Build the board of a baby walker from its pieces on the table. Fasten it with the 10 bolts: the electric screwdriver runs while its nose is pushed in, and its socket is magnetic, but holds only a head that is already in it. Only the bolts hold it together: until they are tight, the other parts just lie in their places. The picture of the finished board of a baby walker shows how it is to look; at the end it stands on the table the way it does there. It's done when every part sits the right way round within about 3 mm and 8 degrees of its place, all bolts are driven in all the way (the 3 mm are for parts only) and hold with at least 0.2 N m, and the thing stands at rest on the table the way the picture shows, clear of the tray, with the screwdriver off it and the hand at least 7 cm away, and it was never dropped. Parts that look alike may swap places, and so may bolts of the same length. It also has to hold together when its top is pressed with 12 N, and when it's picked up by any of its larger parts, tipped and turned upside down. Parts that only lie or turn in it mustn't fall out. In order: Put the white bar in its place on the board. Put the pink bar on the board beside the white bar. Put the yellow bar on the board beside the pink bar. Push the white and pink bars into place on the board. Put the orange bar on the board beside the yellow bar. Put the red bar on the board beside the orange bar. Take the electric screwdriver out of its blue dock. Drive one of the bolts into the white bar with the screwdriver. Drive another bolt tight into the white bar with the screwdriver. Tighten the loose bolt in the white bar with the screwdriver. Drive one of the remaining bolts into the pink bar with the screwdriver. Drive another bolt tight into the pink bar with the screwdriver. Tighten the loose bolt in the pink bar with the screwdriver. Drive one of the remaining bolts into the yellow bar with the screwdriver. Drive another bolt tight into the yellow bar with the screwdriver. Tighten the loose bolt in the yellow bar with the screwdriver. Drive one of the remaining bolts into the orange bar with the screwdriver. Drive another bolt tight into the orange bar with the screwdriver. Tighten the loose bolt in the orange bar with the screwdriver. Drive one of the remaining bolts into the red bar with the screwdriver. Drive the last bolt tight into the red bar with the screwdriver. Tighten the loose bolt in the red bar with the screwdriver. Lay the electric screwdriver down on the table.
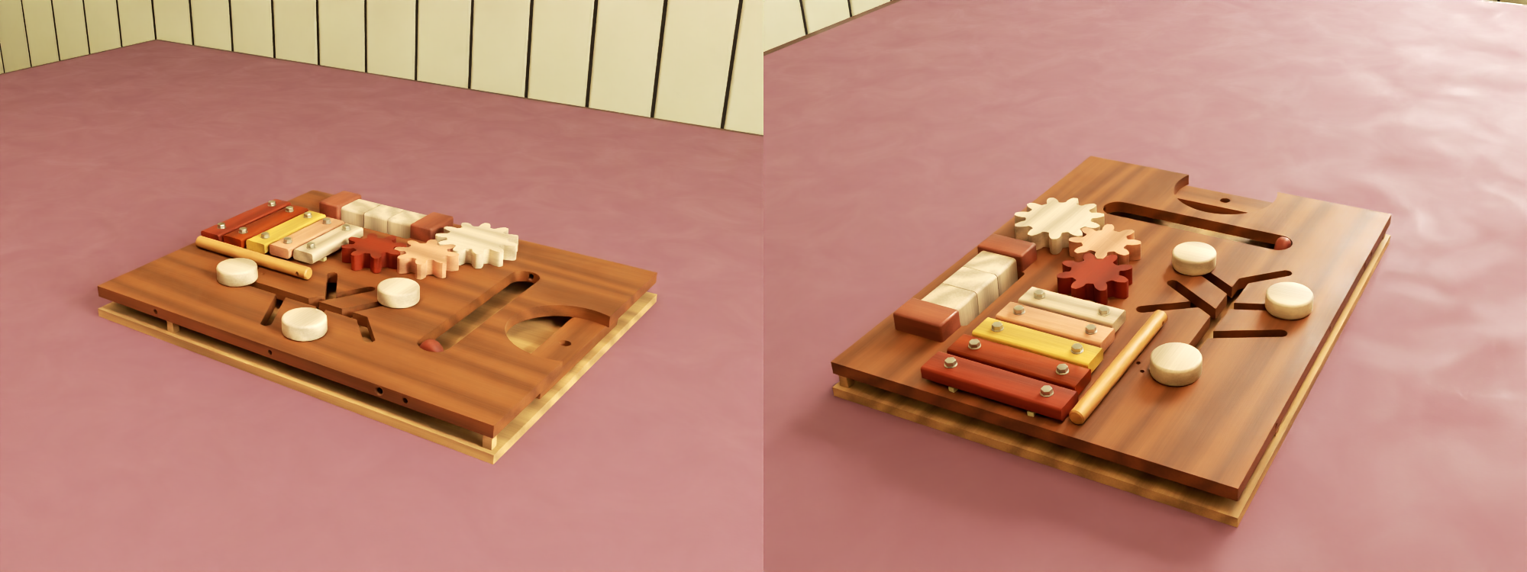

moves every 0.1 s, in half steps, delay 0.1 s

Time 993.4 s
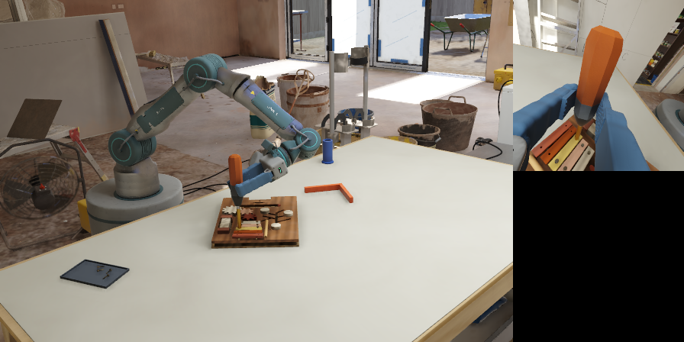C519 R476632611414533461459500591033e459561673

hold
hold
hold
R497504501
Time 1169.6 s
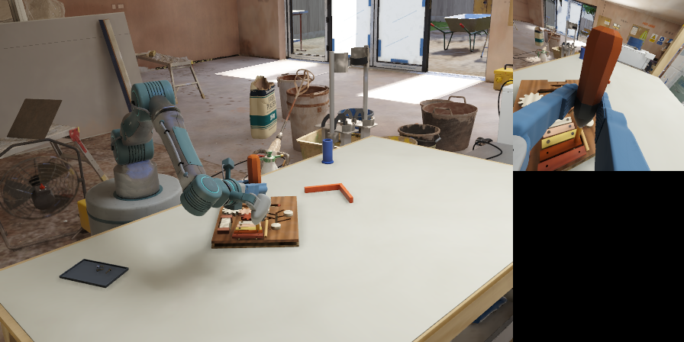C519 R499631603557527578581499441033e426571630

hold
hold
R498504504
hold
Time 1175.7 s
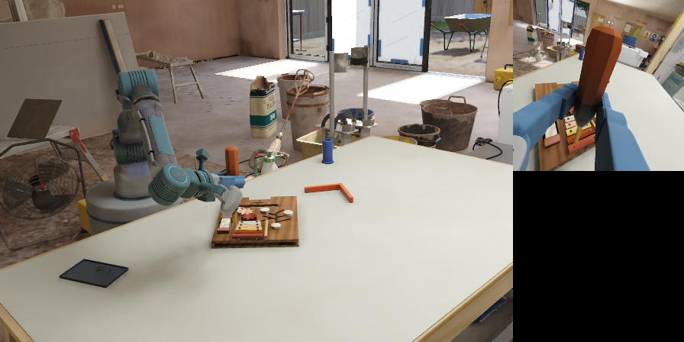C519 R482623598563528573576500435033e414563632

R402496468500518503500
R403498467500520503500
R401498468499520501500
R401496468499518502500
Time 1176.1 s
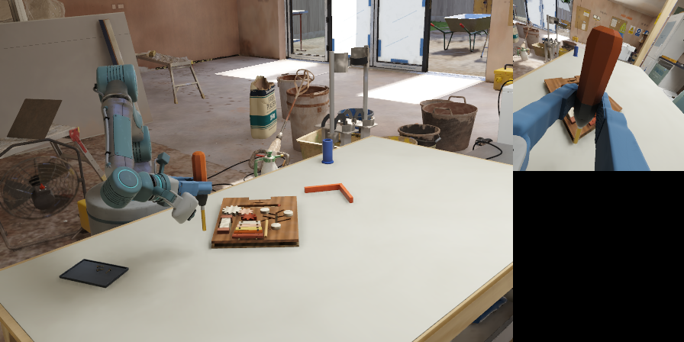C519 R461623590573529562565500424033e401558632

R402496469499518502500
R402498467499520502500
R402496469499520502500
R402496469501518503500
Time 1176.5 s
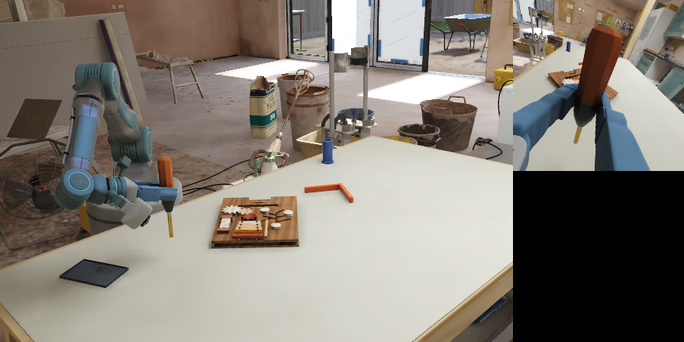C519 R437623581582530549551499414033e385557633

R402498469501518503500
R402506466500520500500
R405514467500520500500
R414528471499518502500
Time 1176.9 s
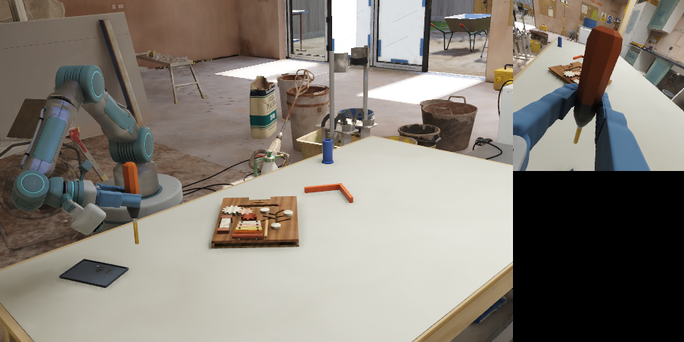C519 R416625574588530536538500408033e373559632

R432540477499516502500
R460542488500512500500
R482538496500508500500
R496520501499504502500
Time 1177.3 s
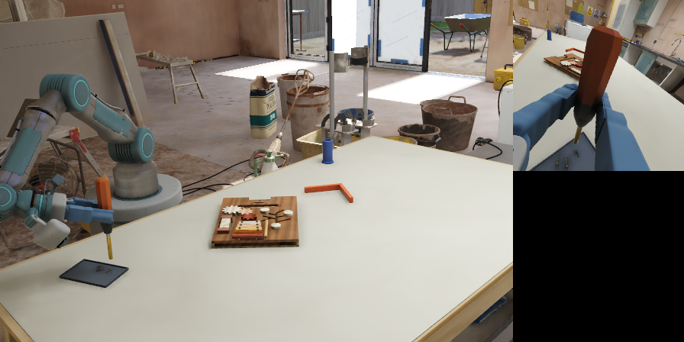C519 R403632569591530527529500404033e366563630

hold
hold
hold
R501496502
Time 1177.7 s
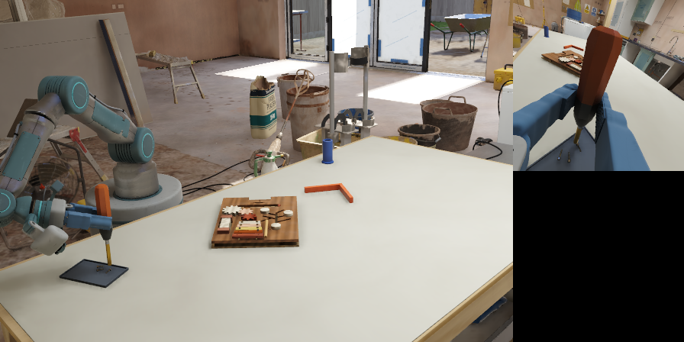C519 R403635569591531526527500404033e366564630

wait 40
R500496500
R499498498
R499498496
R499498496
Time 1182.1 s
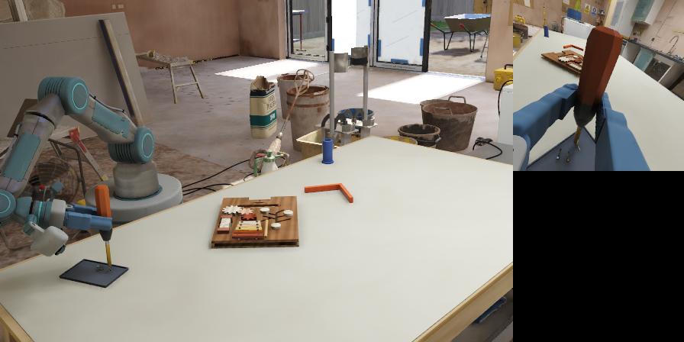C519 R403636568591531526527500404033e366565629

R501500498
R499502502
hold
R499498504
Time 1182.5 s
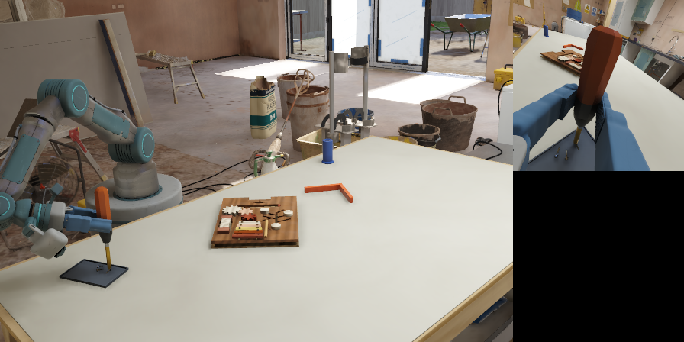C519 R403637568591531526527500404033e366566629

R499498502
R499500502
hold
R501498502
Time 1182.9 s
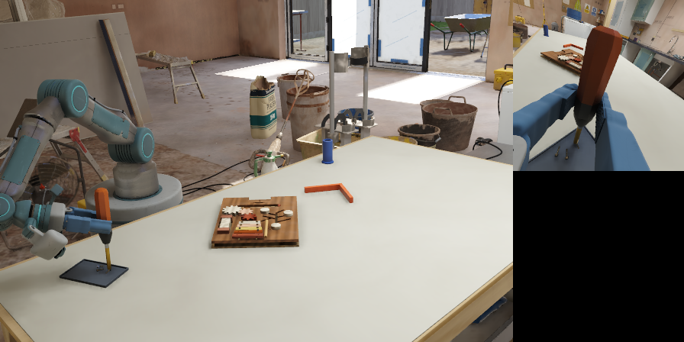C519 R403637567591531526527500404033e366566628

R501498502
R501500502
hold
R499496502
hold
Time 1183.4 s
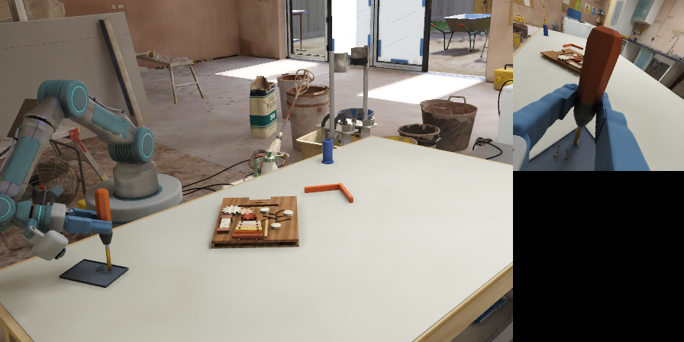C519 R403638567591531526527500404033e366566628

hold
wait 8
R494498500
R485498494500502500500
R476496489500504500500
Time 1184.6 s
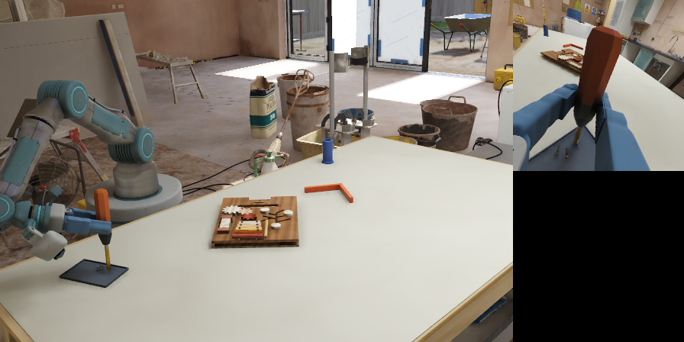C519 R401638566592531525527500404033e365567628

R472498488500504500500
R472498490498504499500
R471496492498504499500
R471496493500506500500
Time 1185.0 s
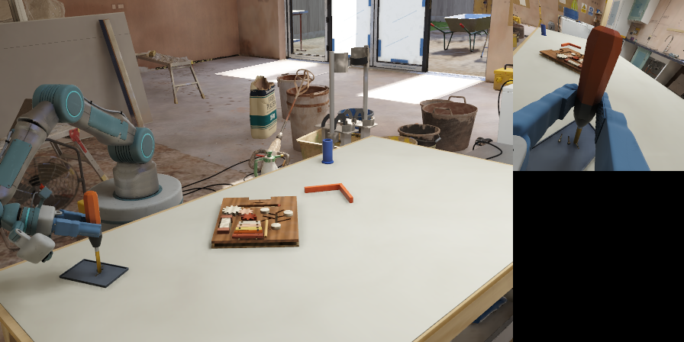C519 R396638564592531523524499403033e362569627

R468496494
R467496498500504500500
R467496501500506500500
R469496501500506500500
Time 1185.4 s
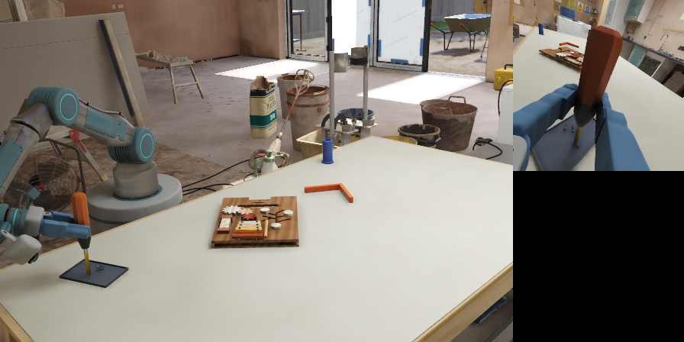C519 R389638563593531520521500402033e359571627

R469496504500504500500
R470498506500504502500
R470498511500504502500
R469496513500504500500
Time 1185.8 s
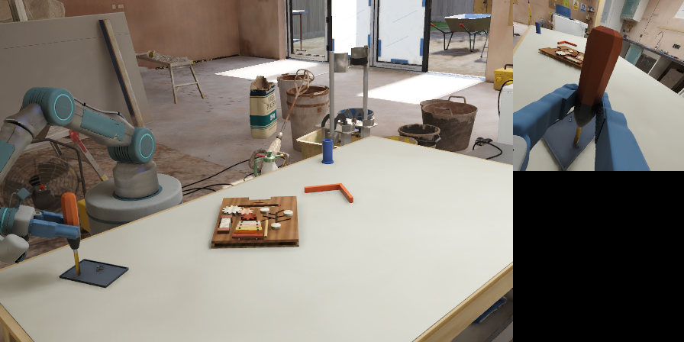C519 R382638563594531516517500401033e355571629

R469496513500504500500
R471498516
R475498516
R482496513
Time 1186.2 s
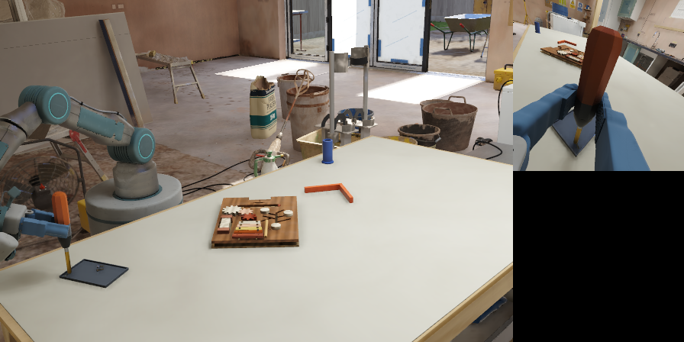C519 R375638566594531514515500401033e351570631

hold
hold
hold
hold
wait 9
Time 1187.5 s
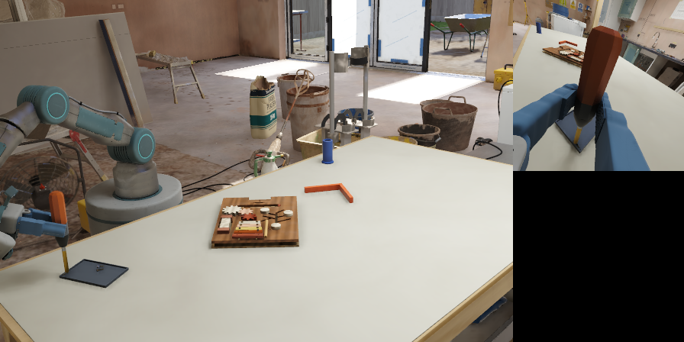C519 R374638566594531514515499401033e350570631

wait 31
R499494504
R501488504499498504500
R505482507497496506500
R514484512494490511500
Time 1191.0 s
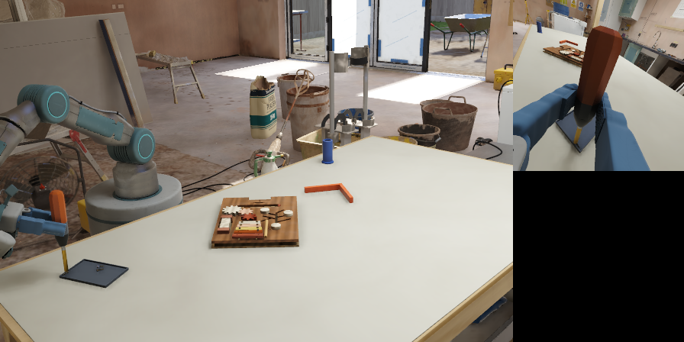C519 R375636567593533515516499401033e351569632

R521490520489484518500
R525494526485482523500
R526498527486480523500
R525502528486480525500
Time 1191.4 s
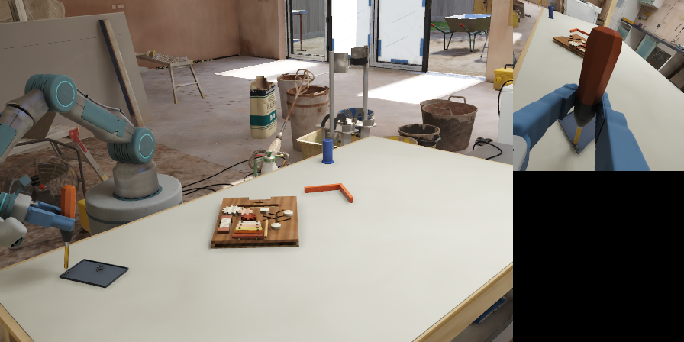C519 R380636571585548522529493405033e358561635

R524504528487480525500
R521504530486480525500
R519508532485478524500
R517510533486478524500
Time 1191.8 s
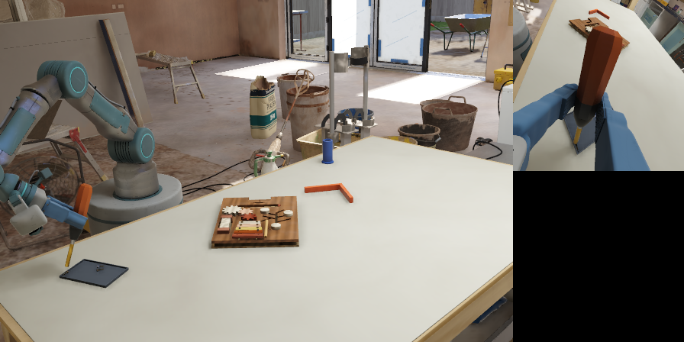C519 R385638577570565528545489411033e366553640

R515512531486480526500
R515514530485480526500
R514514530486480525500
R510516531485480524500
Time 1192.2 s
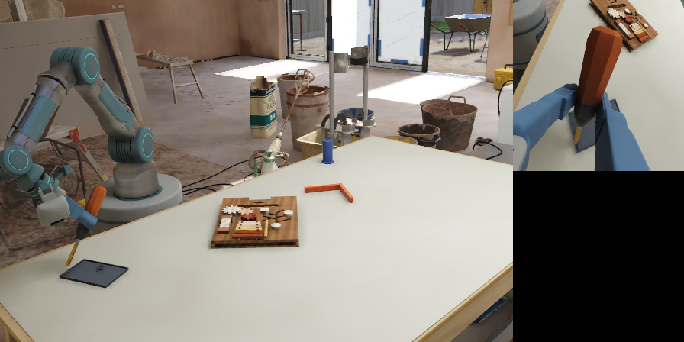C519 R388642582555579529558489419033e372547645

R507518530486480525500
R506520531485480524500
R506520529485480526500
R503522528485480524500
